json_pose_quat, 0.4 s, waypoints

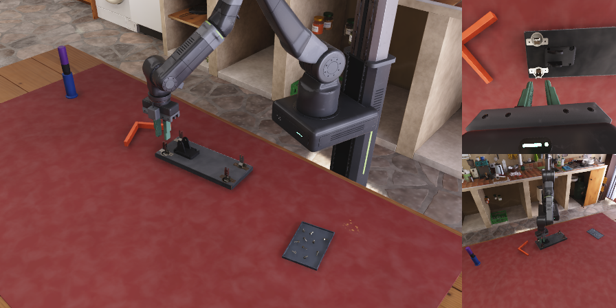R 616 -87 97, 2 0 -100, -48 88 0, 24. Base. Camera 1079 1170 971, -40 -70 -59, -87 50 0
{"arm": {"position": [0.616, -0.087, 0.097], "rotation": [0.008, -0.246, 0.969, 0.000], "gripper": 0.024}, "base": [0.000, 0.000, 0.000]}

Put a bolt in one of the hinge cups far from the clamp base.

{"arm": {"position": [0.588, 0.018, 0.098], "rotation": [0.008, -0.154, 0.988, 0.002]}}
